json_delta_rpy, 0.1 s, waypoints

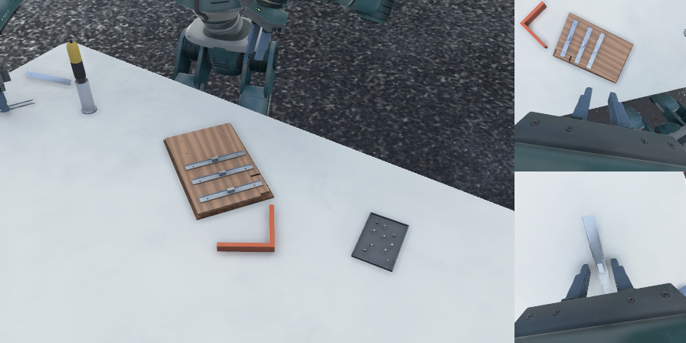R 480 -520 781, 0 0 -100, -71 -71 0, 38. L 385 251 1042, 24 -20 -95, -64 -77 -1, 30. Base. Camera 1463 584 1692, -70 -21 -68, -29 96 1

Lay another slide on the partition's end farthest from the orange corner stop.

{"right": {"position": {"x": -0.5, "y": -0.3, "z": -9.3}}, "left": {"position": {"x": 0.2, "y": 0.0, "z": -0.3}}, "base": {"forward": 0.6, "left": -0.1, "turn_left": 0.0}}
